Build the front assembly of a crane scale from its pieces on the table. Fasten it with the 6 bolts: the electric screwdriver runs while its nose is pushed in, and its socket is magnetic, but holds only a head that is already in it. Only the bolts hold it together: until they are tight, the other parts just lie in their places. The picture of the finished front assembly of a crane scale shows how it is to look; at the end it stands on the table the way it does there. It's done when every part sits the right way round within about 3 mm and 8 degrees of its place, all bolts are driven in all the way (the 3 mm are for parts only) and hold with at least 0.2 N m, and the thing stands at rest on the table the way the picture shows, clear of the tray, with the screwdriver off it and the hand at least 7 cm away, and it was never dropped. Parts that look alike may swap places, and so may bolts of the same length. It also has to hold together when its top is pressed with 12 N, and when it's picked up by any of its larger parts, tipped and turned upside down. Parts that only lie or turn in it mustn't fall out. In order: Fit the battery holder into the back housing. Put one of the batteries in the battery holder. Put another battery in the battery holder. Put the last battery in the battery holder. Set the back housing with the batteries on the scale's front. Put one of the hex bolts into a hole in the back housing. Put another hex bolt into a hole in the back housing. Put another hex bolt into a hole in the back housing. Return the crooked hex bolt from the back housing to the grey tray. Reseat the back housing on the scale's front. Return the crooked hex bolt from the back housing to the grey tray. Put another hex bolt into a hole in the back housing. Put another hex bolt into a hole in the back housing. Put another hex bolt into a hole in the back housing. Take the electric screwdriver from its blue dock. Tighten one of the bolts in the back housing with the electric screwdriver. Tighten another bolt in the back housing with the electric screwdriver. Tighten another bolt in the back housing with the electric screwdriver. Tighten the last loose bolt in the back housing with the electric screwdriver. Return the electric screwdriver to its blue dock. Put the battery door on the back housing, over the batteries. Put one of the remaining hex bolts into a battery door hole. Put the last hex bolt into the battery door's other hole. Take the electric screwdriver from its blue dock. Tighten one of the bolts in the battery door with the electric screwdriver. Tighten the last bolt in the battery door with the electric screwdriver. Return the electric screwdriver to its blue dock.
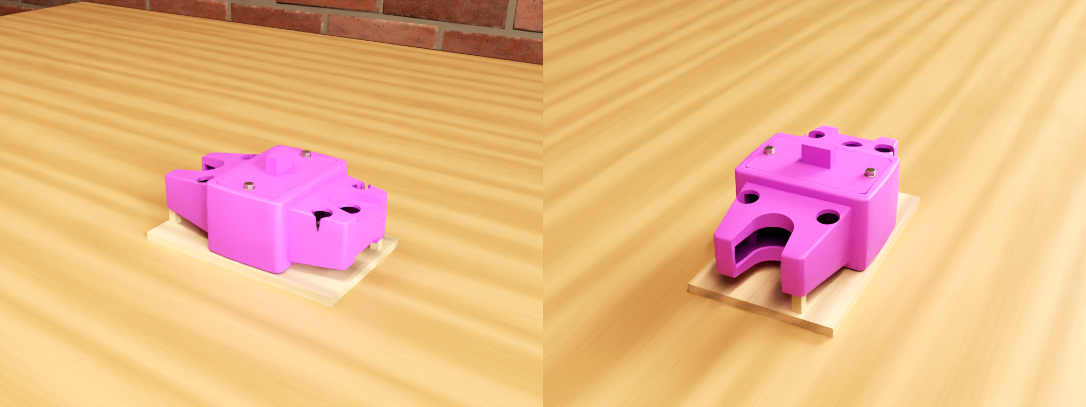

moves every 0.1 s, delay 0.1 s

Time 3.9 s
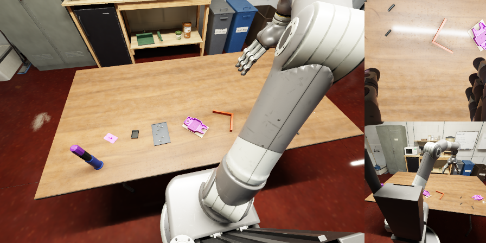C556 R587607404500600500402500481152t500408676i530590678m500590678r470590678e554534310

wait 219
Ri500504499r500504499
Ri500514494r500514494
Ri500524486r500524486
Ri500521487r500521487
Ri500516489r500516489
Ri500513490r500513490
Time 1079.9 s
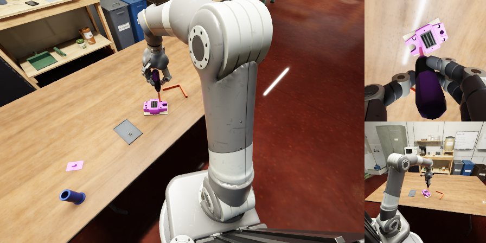C556 R466628402492599512411488545022t500476673i530510675m500521678r470599675e517532309

R499501498t500521491
hold
hold
hold
hold
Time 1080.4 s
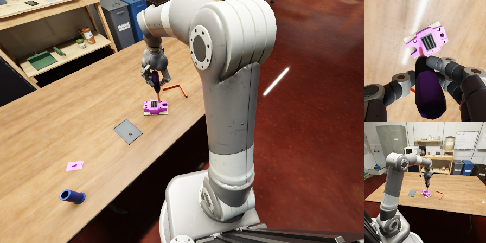C556 R466629401492599511411488544022t500476673i530510675m500521678r470599675e517532308

hold
hold
hold
hold
hold
hold
hold
hold
hold
hold
hold
hold
hold
hold
hold
hold
hold
Rt500522491
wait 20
Rm500477491
hold
Rt500522490
hold
hold
hold
hold
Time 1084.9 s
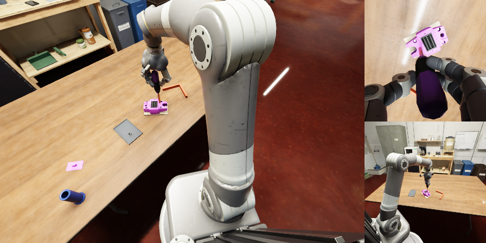C556 R466629401492599511411488544022t500477673i530510675m500522679r470599675e517532308

hold
hold
hold
hold
hold
hold
hold
hold
hold
hold
hold
hold
hold
hold
hold
hold
hold
hold
hold
hold
hold
hold
hold
hold
hold
hold
hold
Rm500478492
hold
Ri500489495
hold
Rm500477491
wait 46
Rm500478492
hold
hold
hold
hold
hold
hold
hold
hold
hold
hold
hold
hold
hold
hold
hold
hold
hold
hold
hold
hold
hold
hold
hold
hold
hold
hold
hold
hold
hold
hold
hold
hold
Rt500522490
hold
hold
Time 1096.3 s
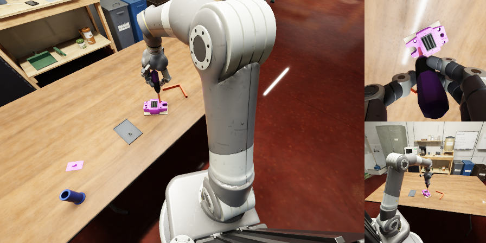C556 R466629401492599511411488544022t500477673i530510675m500522679r470599675e517532308

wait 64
R500499499
R497500496501500497500
R492500493501500493500
R487500489501500490500
R484502487501500488500
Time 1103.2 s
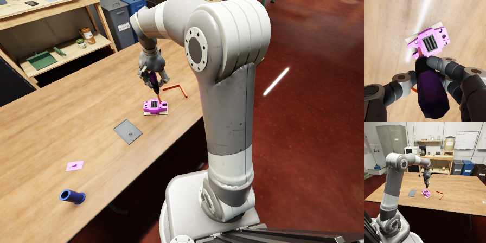C556 R463629398501599513410496544022t500477673i530510675m500522679r470599675e513532308

R486503487501500488500
R489504490501499490500
R493505494501499494500
R496506497501500497500
R498504499500500499500
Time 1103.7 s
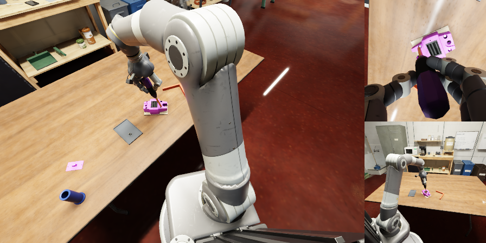C556 R459632394517597515410508544022t500477673i530510675m500522679r470599675e506534308

hold
hold
hold
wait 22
R501498499
hold
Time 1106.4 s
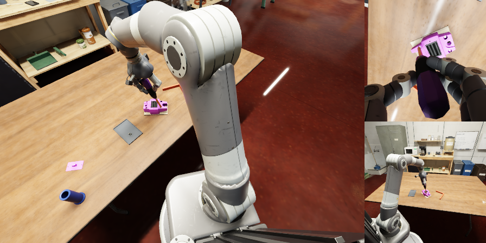C556 R458633394517597515410509543022t500477673i530510675m500522679r470599675e506535309

R500500499
R499502499
R498501500
R497499500
R496499500
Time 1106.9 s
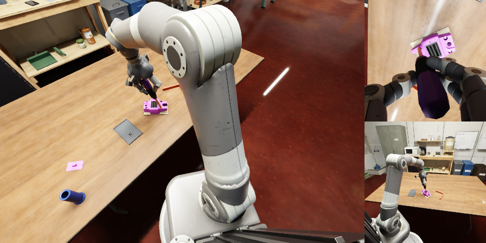C556 R458634394517597515410509543022t500477673i530510675m500522679r470599675e506535309

R498499500500500501500
R504498500500500504500m500477491
R509497499500500506500
R511497499500500507500
R510498500500500507500
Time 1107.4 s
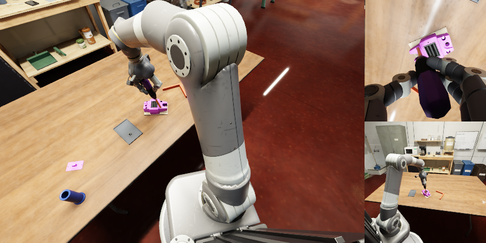C556 R459633394512598515410504543022t500477673i530511675m500522679r470599675e508534308

R510499501499500506500
R510499501499500506500t500521491
R510499500500500506500
R510498499500500505500
R509498499500500505500
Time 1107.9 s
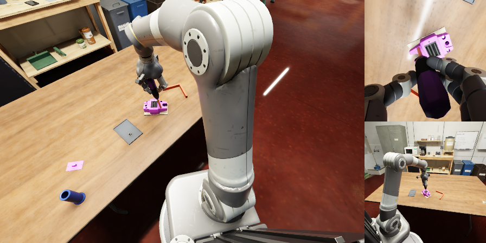C556 R464633394499599514410493543022t500477673i530511675m500522679r470599675e516530304

R508499500499500505500
R508499500499500504500
R507500500500500504500
hold
hold
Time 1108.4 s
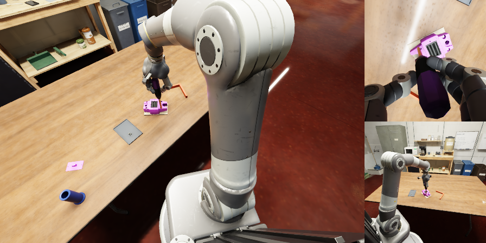C556 R468633394491599514411485543022t500477673i530511675m500522679r470599675e519529302

hold
hold
hold
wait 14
R500502500i500488494
R500504500
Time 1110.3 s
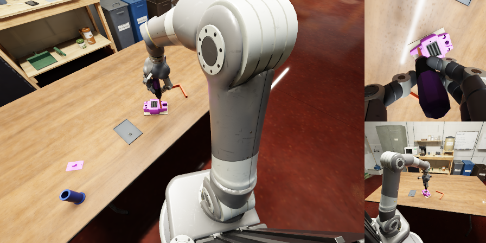C556 R468633394491599514411485543022t500477673i530511675m500522679r470599675e519529302

R501505500
R500505500
R500505500i500488495
R500505500
R500506500m500476491
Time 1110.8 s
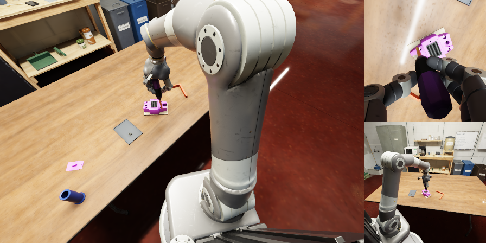C556 R468634394491599514411485543021t500478672i530511675m500523679r470599675e519529302

hold
R500500500
R500502500t500520491
hold
hold
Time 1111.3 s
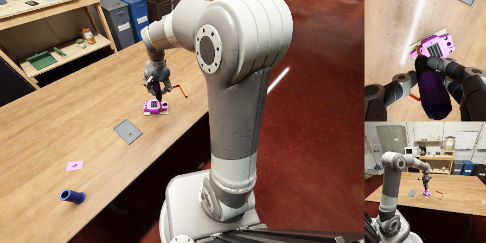C556 R468637394491599513411486543022t500478672i530511675m500523680r470599675e519530303

R501499500
hold
hold
hold
hold
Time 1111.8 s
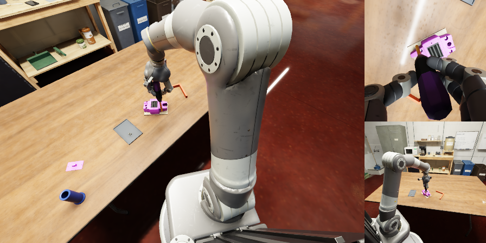C556 R468637394491599513411486543022t500478672i530511675m500523680r470599675e519530303

Rm500476490
hold
hold
hold
hold
hold
hold
hold
hold
hold
hold
hold
Rt500520492
hold
Rm500475490
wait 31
Rm500475489
hold
hold
hold
hold
hold
hold
hold
hold
hold
hold
hold
Ri500489495
hold
hold
hold
hold
hold
hold
hold
hold
hold
Rt500520492
hold
hold
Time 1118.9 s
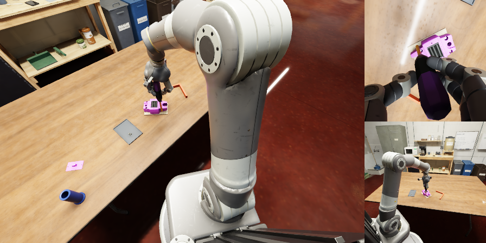C556 R468637394491599513411486543022t500477673i530511675m500522679r470599675e519530303

hold
hold
hold
hold
hold
hold
hold
hold
hold
hold
hold
Rm500474489
hold
hold
hold
hold
Ri500489496
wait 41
Rm500474488
hold
hold
hold
R500496500
R500489500
R500482500
R500479501
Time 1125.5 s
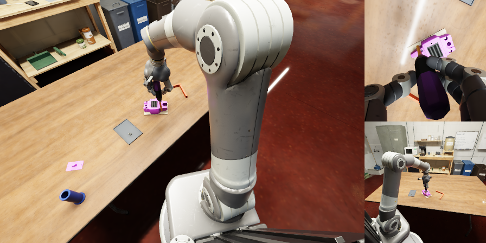C556 R468635394491599513411486543022t500477673i530510675m500522679r470599675e519529302

R500480501
R500484499i500490496m500475489
R500487499
hold
R500498500
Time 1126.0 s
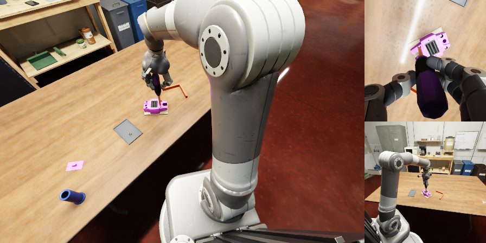C556 R468626394491599514411485543022t500477673i530510675m500522679r470599675e520528300

hold
hold
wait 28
Ri500490495
hold
hold
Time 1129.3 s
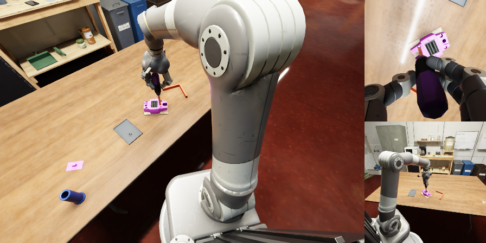C556 R468626394491599514411486543022t500476673i530510675m500522679r470599675e520528300

hold
hold
hold
hold
hold
hold
hold
hold
Rt500521491
hold
Rm500476490
hold
hold
hold
hold
hold
hold
hold
hold
hold
hold
hold
hold
hold
hold
hold
hold
hold
hold
Ri500490496
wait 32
R500499502
R498499508
R497500512499500500500
